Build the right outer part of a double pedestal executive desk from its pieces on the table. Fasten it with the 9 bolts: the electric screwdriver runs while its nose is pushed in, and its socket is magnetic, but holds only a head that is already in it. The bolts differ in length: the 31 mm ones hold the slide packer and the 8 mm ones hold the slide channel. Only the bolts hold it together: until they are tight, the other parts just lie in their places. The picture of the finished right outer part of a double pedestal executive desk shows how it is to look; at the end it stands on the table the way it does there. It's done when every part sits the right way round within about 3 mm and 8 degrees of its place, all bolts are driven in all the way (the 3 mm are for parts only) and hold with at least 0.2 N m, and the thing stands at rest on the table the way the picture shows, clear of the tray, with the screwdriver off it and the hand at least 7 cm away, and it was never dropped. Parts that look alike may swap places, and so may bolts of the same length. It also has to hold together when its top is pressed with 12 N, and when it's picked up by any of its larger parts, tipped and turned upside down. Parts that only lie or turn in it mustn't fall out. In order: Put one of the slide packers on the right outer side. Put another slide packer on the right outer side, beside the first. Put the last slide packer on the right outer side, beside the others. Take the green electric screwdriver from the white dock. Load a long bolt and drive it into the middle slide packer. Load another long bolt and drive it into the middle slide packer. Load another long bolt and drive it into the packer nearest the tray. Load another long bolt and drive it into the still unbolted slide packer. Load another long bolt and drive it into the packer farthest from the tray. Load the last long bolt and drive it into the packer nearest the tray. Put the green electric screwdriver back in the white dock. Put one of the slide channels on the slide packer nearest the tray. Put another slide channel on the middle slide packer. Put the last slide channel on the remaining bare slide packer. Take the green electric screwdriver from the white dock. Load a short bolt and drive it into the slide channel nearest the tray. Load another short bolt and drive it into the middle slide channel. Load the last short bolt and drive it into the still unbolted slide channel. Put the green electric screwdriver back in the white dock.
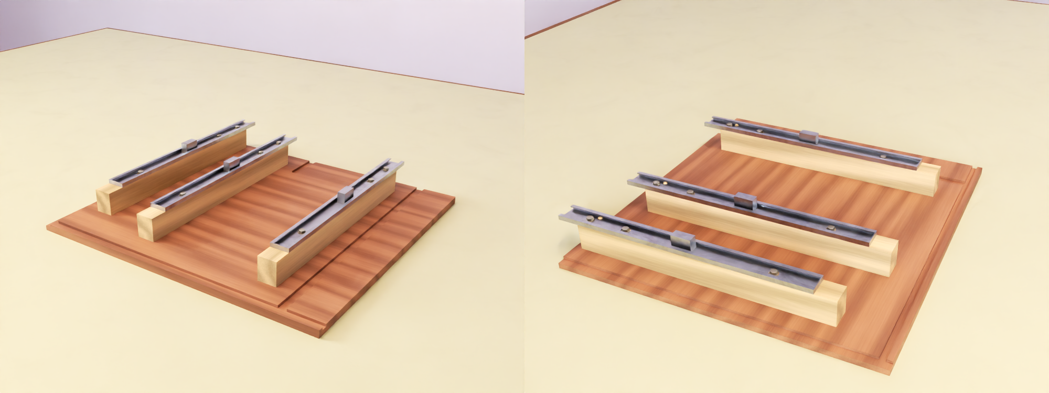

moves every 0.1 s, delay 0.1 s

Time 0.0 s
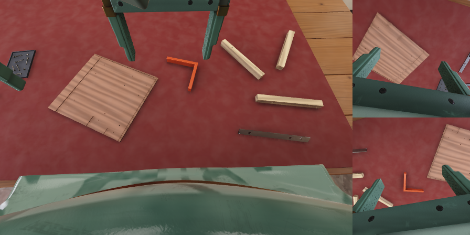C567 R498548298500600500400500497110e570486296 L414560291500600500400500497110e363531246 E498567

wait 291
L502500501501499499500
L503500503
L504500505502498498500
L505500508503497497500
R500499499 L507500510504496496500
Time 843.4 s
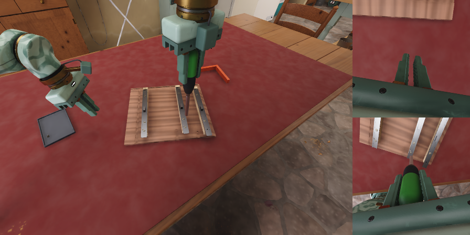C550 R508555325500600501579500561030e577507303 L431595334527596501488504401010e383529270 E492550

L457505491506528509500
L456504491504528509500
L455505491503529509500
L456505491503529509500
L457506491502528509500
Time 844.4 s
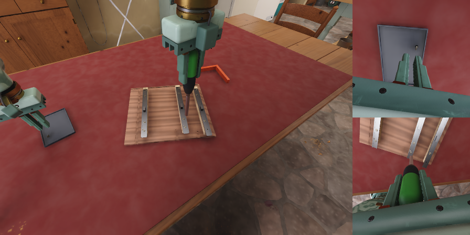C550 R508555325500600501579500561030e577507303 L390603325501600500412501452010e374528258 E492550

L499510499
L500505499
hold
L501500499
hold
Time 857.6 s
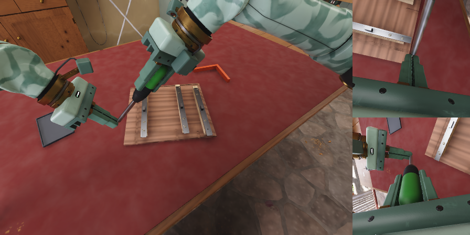C550 R483554316436577492560556557030e586535307 L460582313556583507513499401002e376529260 E492550

R499500499515482502500
R499500499515482502500
R499500499515482502500
R499500500513485502500
R499500500510488502500
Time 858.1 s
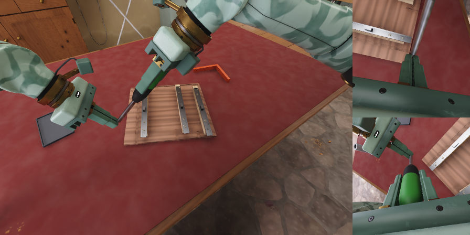C550 R483554316436577492534537586030e586534307 L460582313555583507513499401001e376529260 E492550

R499500499506492502500
R499500499503497501500
hold
hold
hold
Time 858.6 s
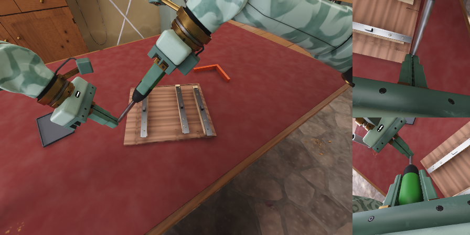C550 R483554316436577492526531592030e586534307 L459582313556583507513500401001e376529260 E492550

hold
hold
hold
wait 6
L501498499500500499509
hold
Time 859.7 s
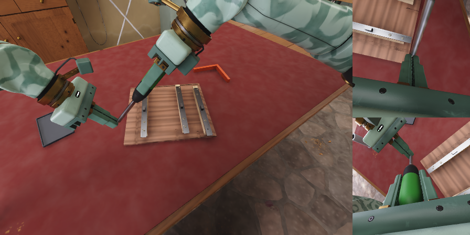C550 R483554316436577492526531592030e586534307 L460582313556583507513500401002e376529260 E492550

hold
hold
hold
hold
hold
hold
hold
L501498499
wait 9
L501498500500500500490
hold
hold
R500500499
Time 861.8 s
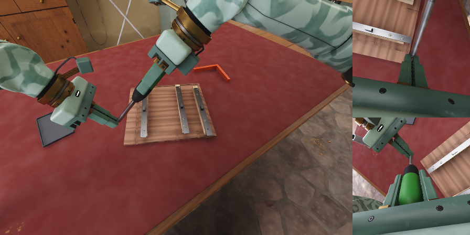C550 R483554316436576492526531592030e586534307 L460582313555583507513499401003e376529260 E492550

hold
R500500499499501500500
R500500499497504500500
R499500499492509499500
R499500499488514498500
R499500499486517498500
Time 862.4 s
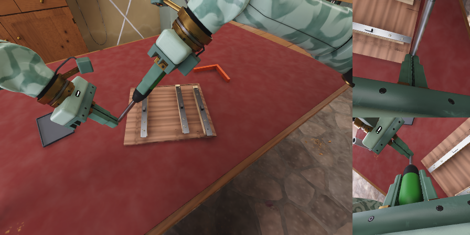C550 R483554316436576492532536588030e586534307 L460582313556583507513499401002e376529260 E492550

R499501499486517499500
R499501499485518499500
R499500499485519498500
R499500499485519498500
R500499499485518498500
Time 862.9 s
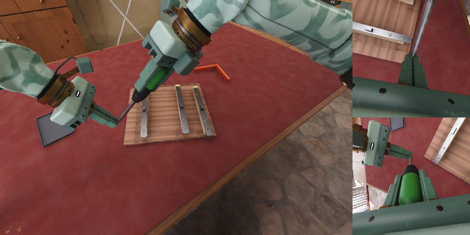C550 R483554316436576492558554561030e586535307 L460582313556583507513499401002e376529260 E492550

R500500499484519498500
R499500499484519498500
R499500499485518498500
R499499499486517498500
R499500499489514499500
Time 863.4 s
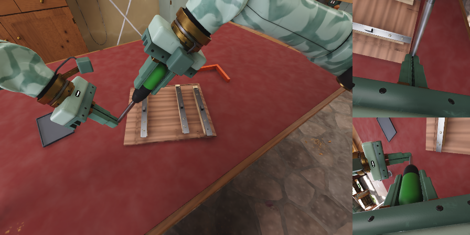C550 R483554316436577492574564521030e585536307 L460582313556583507513499401002e376529260 E492550

R499500499492510499500
R499500499496505500500
hold
R500499499500500500500
hold
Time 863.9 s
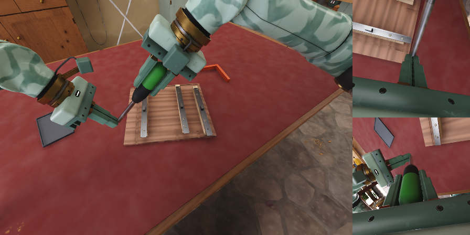C550 R483554316436577493577564501030e585536307 L460582313556583507513499401001e376529260 E492550

hold
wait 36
L501500499500500499515
hold
hold
R500499499
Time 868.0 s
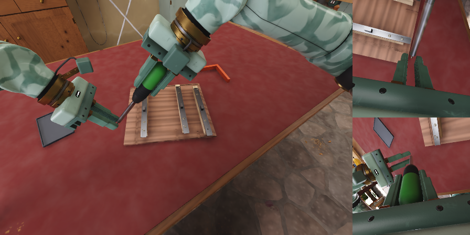C550 R483554316436577492577564501030e585536307 L460582313556582507513499401016e376530260 E492550

L499498499
R501497499 L497496499
R503495499 L495491499
R505493499 L492485498500499500500
R510492500501499499500 L495483501498496500484
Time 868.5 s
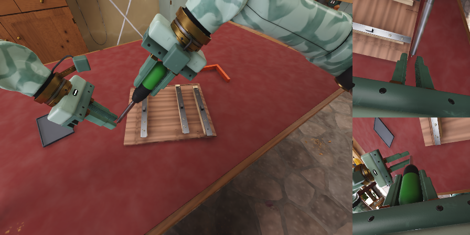C550 R483554315436577492577564501030e585536307 L459580313556582507513499401016e375529259 E492550

R516491502503497496500 L505486506494492499500
R525493504505494492500 L520493512490487497500e513493518
R533497505508490488500 L534501517486482496500
R539501506510487484500 L543507520484479495500
R542503507511484481500 L547510521483478495500
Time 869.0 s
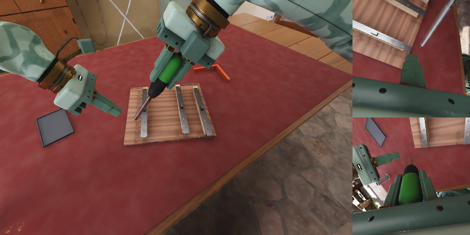C550 R492551317444582493582557510030e590529305 L463575316558581506528488405000e380526265 E492550

R544503508511482479500 L550511522482477494500
R545504508510481478500 L552510523481475494500
R544503508508482478500 L553510523480475495500e543506531
R541503508506484481500 L554510524479475495500
R532502506504487485500 L554510524480476495500
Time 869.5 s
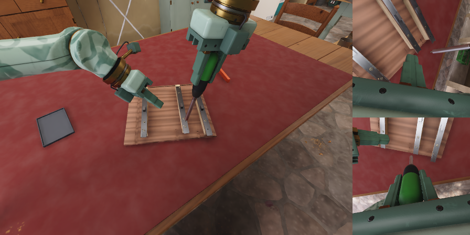C550 R517554321483598498586516548030e594515300 L492581330563578504563452439000e400530284 E492550

R520501503502491490500 L553510524481477495500
R510499501501495494500 L549509523481478495500
R504499500 L543508521483480495500
L534507516487484497500
L524505511491489498500
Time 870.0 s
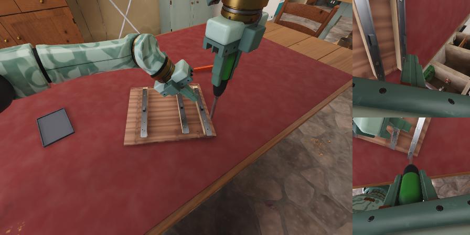C550 R527555323499600500580500561030e594510298 L518587342568573502573433489000e426537294 E492550

L514503506495494498500
L506501502498497499500
hold
hold
hold
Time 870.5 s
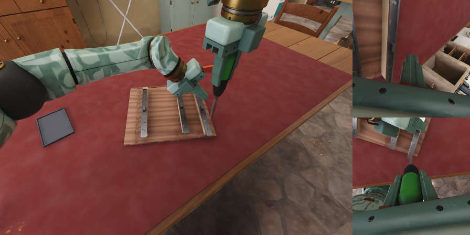C550 R527555323499600500580500561030e594510298 L526588345569572503572431504000e435539296 E492550

hold
hold
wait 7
L500499500
hold
hold
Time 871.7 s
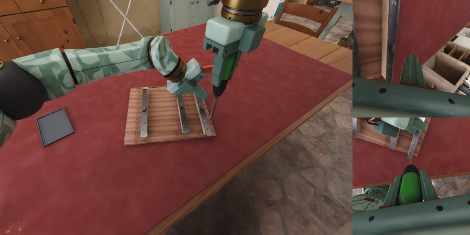C550 R527555323499600500580500561030e594510298 L526588345569572503572431504000e434539296 E492550

hold
hold
hold
hold
hold
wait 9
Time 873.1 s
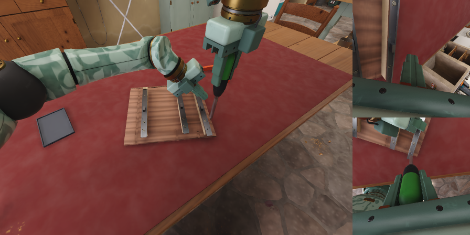C550 R527555323499600500580500561030e594510298 L526588346569572503572431504000e435539296 E492550

hold
hold
hold
hold
hold
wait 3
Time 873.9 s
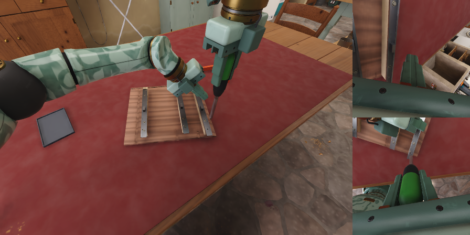C550 R527555323499600500580500561030e594510298 L526588346569572503572431504000e435539296 E492550

hold
hold
hold
hold
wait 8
R500499499 L500501499
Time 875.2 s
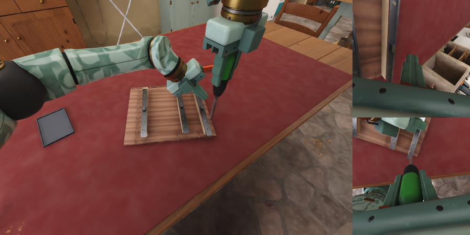C550 R527555323499600500580500561030e594510298 L526588346569572503572431504000e435539296 E492550

R500501499 L500505499
R500505498 L500510499
R500510498 L500515500
R500514499 L500518500
R500517499 L501517500
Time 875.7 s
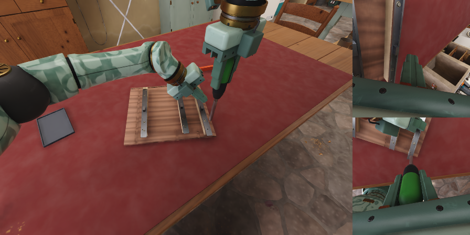C550 R527558323499600500580500561030e595511298 L526592346569572503572431504000e435541296 E492550

R500517498 L501512500
R500511498 L501507499
R500505498 L500503499
R500501499
hold
